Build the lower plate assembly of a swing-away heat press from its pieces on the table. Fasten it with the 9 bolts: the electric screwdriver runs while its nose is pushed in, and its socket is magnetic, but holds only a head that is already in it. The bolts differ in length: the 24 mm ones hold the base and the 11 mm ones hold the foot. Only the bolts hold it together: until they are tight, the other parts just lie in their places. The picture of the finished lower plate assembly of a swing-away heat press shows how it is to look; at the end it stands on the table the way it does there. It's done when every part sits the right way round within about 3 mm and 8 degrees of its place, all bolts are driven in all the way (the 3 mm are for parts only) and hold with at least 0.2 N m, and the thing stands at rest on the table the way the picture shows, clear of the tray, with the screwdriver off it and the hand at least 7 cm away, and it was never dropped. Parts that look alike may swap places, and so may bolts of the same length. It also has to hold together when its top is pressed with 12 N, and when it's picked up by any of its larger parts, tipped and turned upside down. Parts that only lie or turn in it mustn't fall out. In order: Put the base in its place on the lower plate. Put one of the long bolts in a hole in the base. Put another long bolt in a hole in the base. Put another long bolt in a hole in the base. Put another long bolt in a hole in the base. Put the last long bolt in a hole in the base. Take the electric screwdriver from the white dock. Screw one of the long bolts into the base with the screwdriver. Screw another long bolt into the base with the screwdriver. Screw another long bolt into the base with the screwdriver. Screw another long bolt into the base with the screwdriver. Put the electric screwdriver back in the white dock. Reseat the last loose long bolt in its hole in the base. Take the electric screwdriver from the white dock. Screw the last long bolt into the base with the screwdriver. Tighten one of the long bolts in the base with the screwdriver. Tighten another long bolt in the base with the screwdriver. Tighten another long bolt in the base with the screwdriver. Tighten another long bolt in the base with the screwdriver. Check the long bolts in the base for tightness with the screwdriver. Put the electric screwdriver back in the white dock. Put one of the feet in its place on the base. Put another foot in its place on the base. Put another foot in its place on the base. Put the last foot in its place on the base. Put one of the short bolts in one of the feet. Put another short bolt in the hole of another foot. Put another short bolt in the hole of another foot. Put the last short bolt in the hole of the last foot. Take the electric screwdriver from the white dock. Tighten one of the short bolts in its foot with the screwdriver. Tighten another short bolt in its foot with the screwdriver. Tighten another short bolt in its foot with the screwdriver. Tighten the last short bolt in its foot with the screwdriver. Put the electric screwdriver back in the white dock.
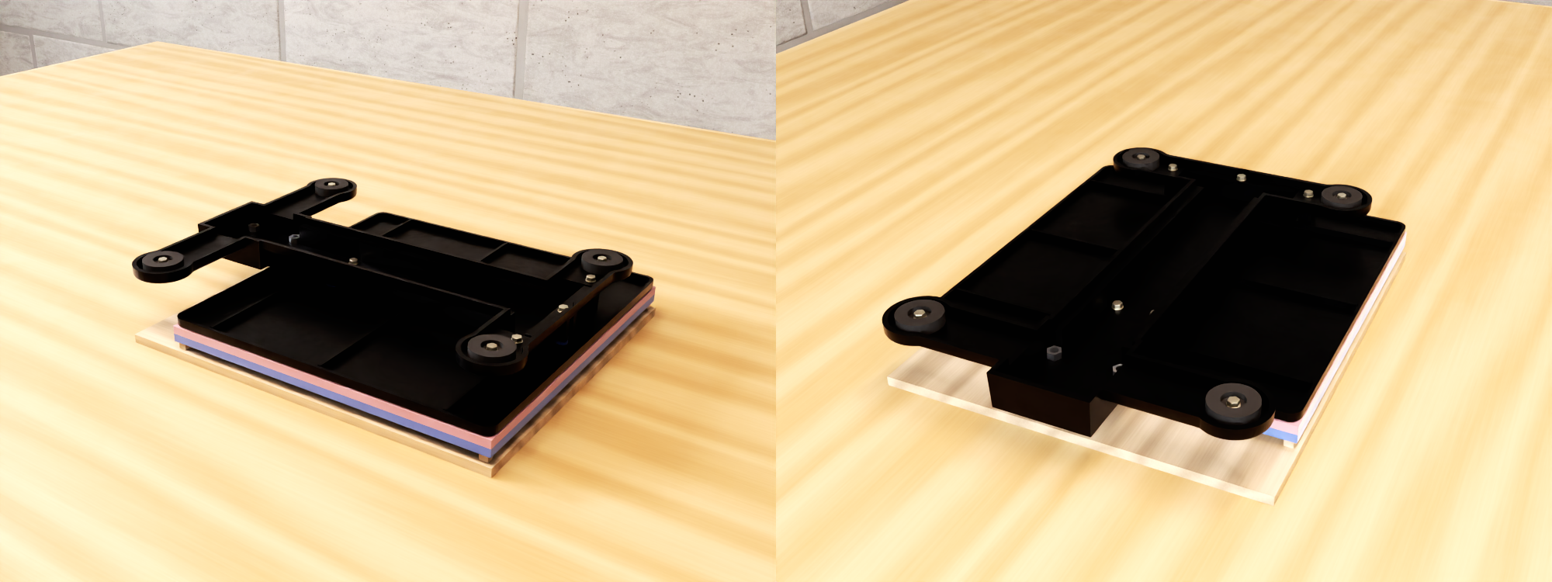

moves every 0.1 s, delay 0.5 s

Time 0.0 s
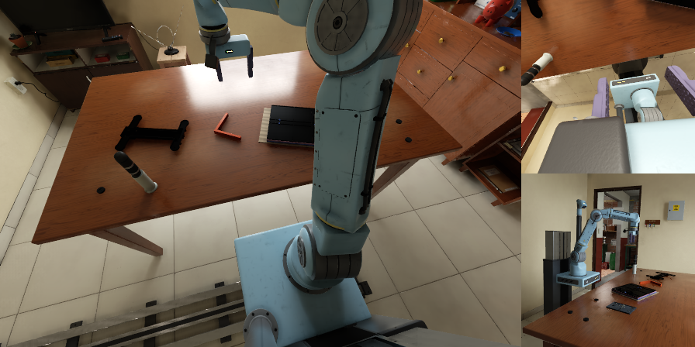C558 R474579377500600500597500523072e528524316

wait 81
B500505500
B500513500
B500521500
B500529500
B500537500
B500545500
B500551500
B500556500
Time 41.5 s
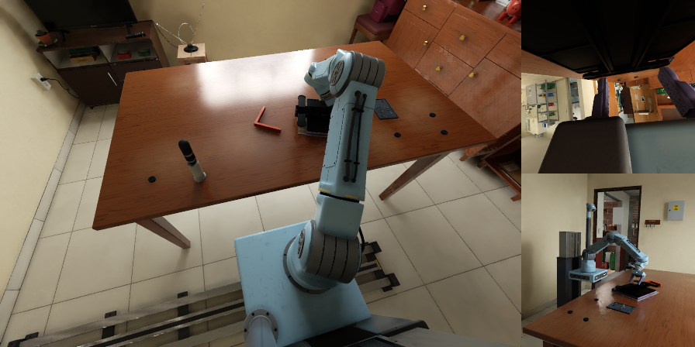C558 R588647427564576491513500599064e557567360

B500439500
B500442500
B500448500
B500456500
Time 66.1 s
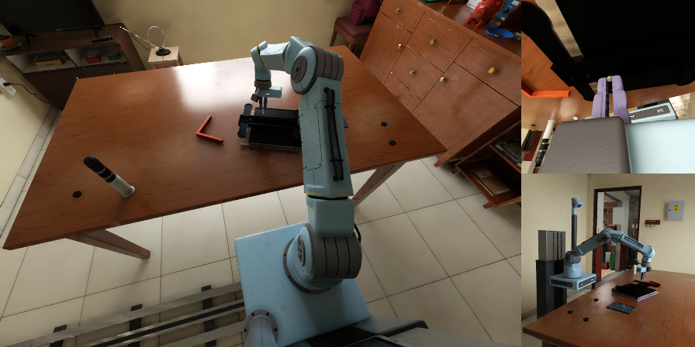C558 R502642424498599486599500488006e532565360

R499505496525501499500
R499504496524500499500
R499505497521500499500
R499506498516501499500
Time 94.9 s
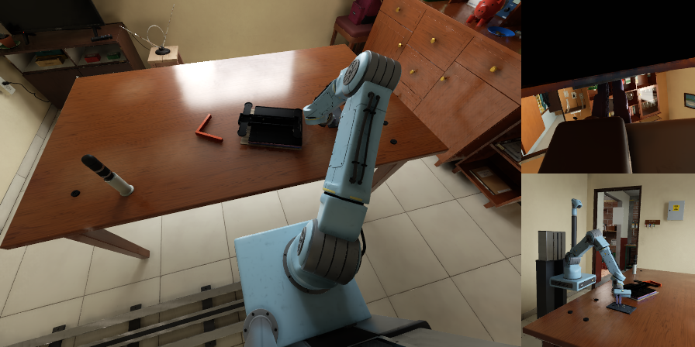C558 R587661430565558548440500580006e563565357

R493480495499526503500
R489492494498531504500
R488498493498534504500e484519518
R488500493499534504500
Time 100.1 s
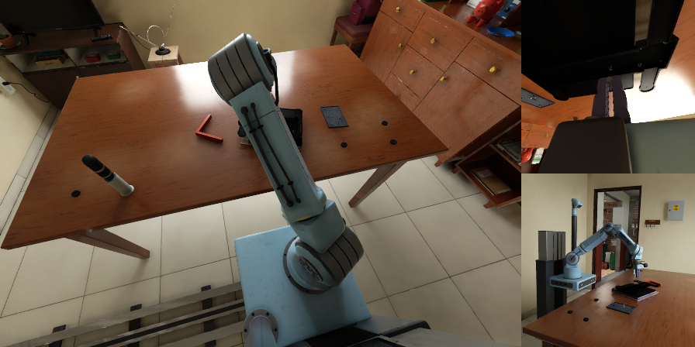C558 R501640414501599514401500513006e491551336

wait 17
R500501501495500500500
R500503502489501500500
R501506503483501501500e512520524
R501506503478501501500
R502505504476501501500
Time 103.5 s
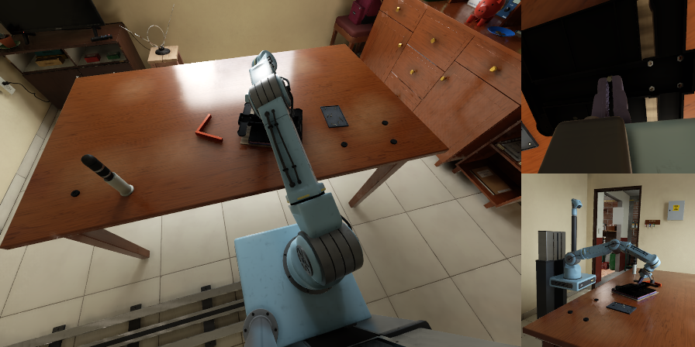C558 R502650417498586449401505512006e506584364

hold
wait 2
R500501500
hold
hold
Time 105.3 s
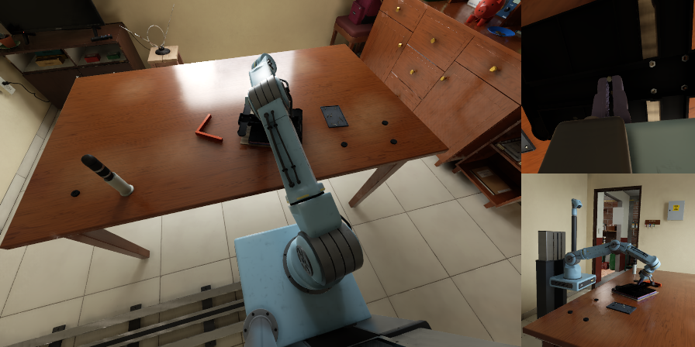C558 R502651416498586450401505512006e505585364

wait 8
R500502500
R500503500
hold
hold
hold
hold
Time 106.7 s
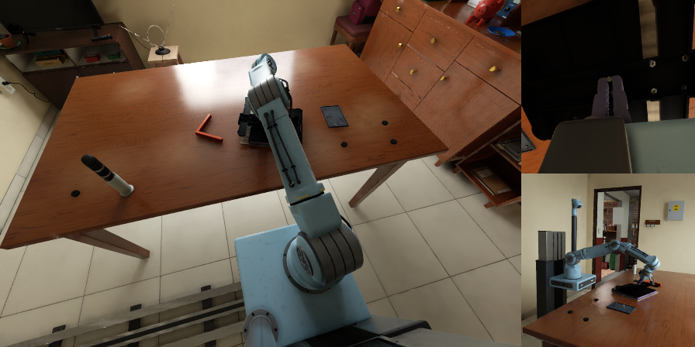C558 R502652417498587450401505512006e505585364

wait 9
R500502500
R500503500
R500503500
hold
hold
hold
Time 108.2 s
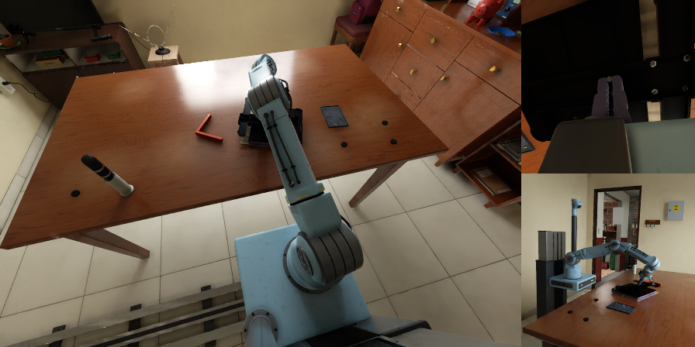C558 R502652417498587450401505512006e505585364

hold
hold
hold
hold
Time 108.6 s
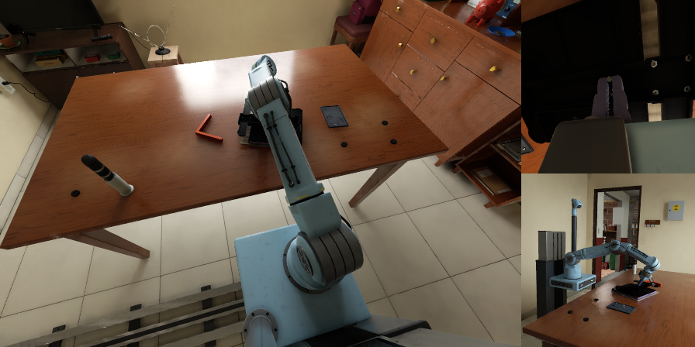C558 R502653417498587450401505512006e505586364

hold
hold
hold
hold
hold
R500500500500500500514
hold
R500500500500500500503
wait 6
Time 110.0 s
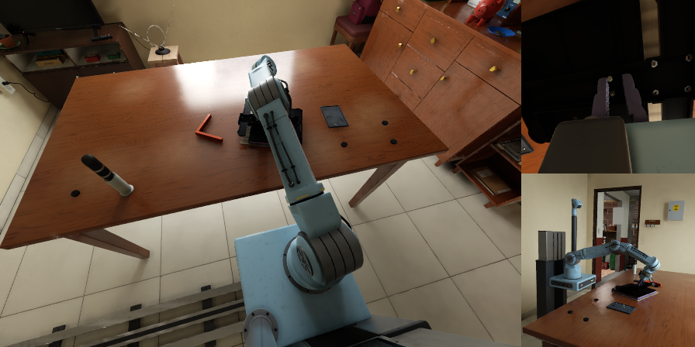C558 R502653417498587450401505512010e505586364

hold
hold
hold
hold
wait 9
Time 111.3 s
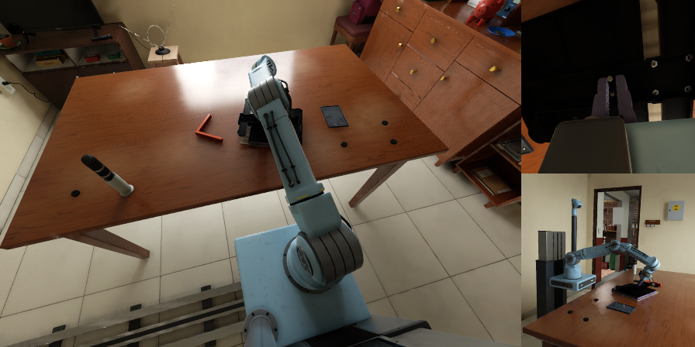C558 R502653417498587450401505512011e505586364

hold
hold
hold
hold
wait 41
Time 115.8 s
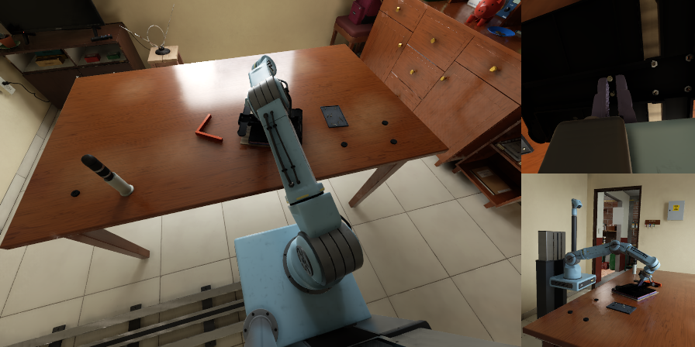C558 R502653417498587450401505512011e505586364

hold
hold
hold
hold
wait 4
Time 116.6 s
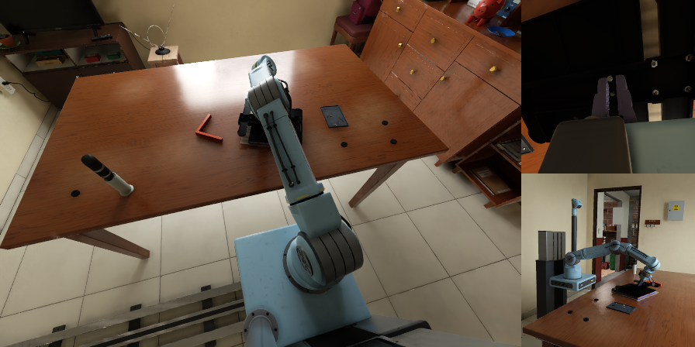C558 R502653417498587450401505512011e505586364

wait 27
R501499500
R501496500
R501493499
R499491497
R496492496
R495496495
R495499495
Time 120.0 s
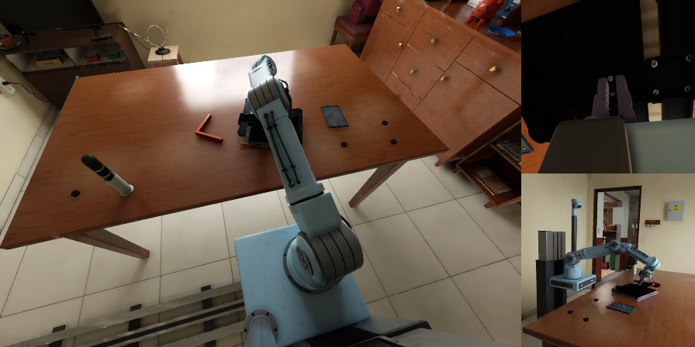C558 R502652416498587450401505512011e505585364

R496500497
R498501499
hold
hold
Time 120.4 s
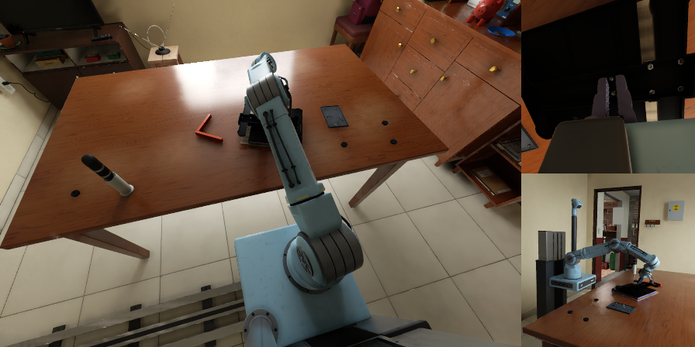C558 R501649415498587450401505512011e504582363

hold
hold
hold
hold
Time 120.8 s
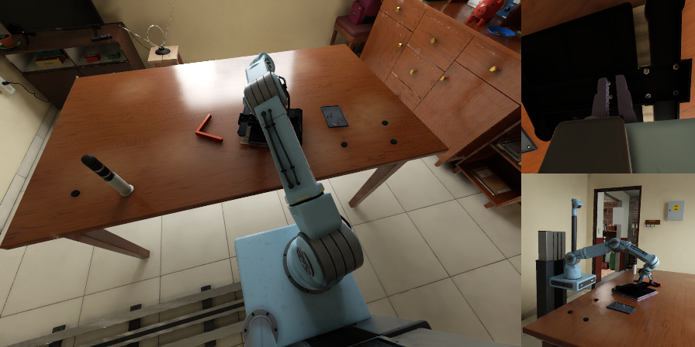C558 R500650414498587450401505512011e503581362

hold
hold
hold
hold
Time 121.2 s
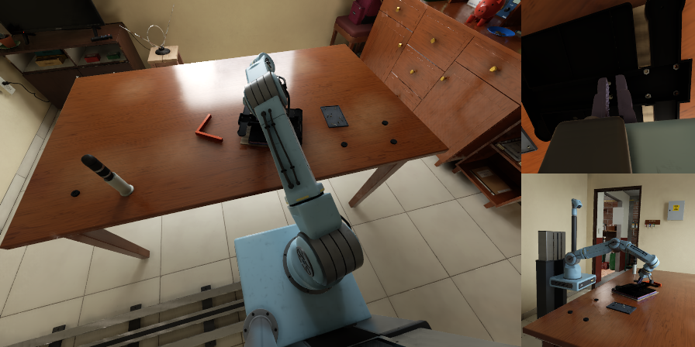C558 R500650414498587450401505512011e503581362

R500501500
R500502500
R500503500
R500503500
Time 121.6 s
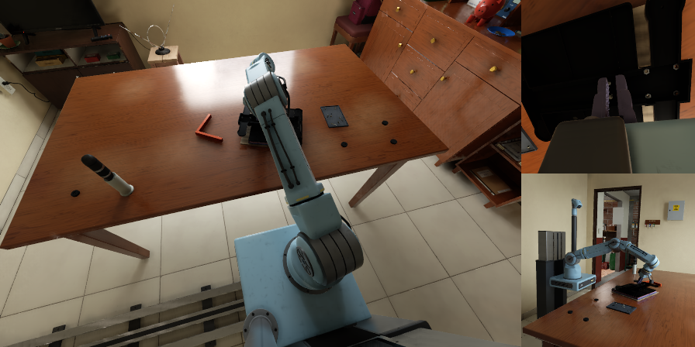C558 R500650414498587450401505512011e503581362

R500503500
R500503500
hold
hold
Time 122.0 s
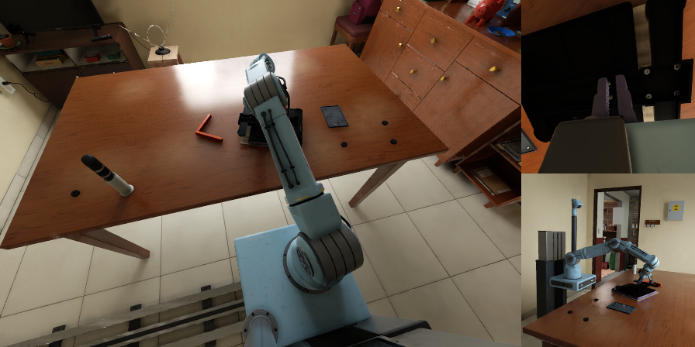C558 R500650414498587450401505512011e503582362

hold
hold
hold
hold
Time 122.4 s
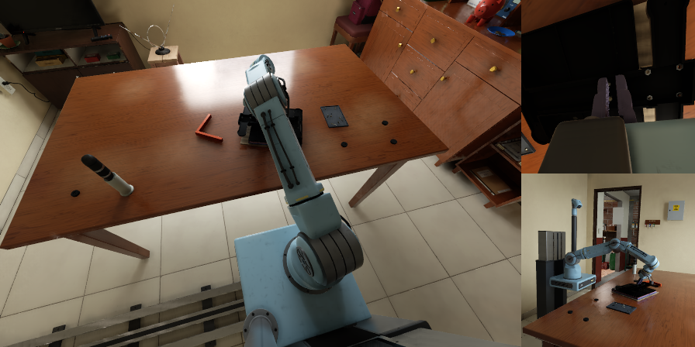C558 R500651414498587450401505512011e503582362

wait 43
R500498500
R500493500
R501488500501497500500
R505486500501489500500
R510487501502480500500
R513492503503472500500
R515497503503468501500
R516501503502466501500
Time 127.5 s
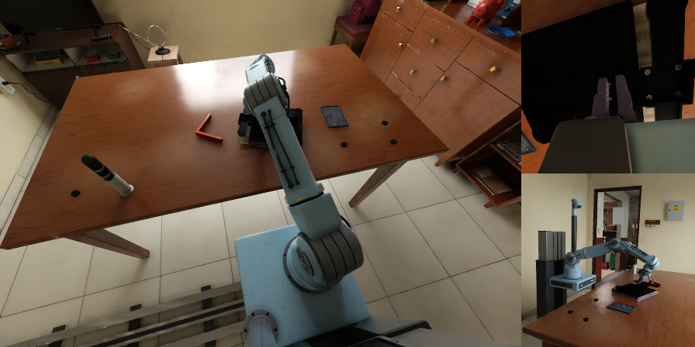C558 R500649414499587450401505511011e503581362

R516500504503466501500
R515500504503466502500
R515499504502467502500
R515500505502467502500
